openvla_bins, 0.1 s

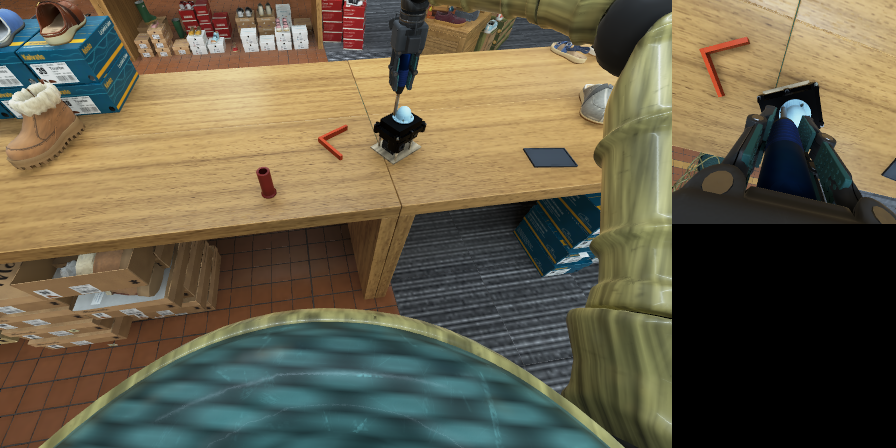R 193 -426 826, 1 59 81, 99 -13 8, 32. Base. Camera 657, 0 -59 -81

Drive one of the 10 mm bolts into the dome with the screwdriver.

128 129 129 128 128 128 0 128 128 128
